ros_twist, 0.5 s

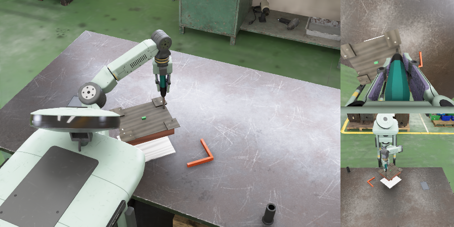R 770 12 319, -1 -1 -100, 48 -88 0, 27. Base. Camera -470 -560 1448, 67 29 -69, 39 -92 -1

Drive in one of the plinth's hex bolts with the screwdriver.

twist: {linear: {x: -0.001, y: 0.002, z: 0.000}, angular: {x: -0.01, y: -0.01, z: -2.05}}
gripper: {position: 0.000}
cmd_vel: {linear: {x: 0.000, y: 0.000}, angular: {z: 0.000}}
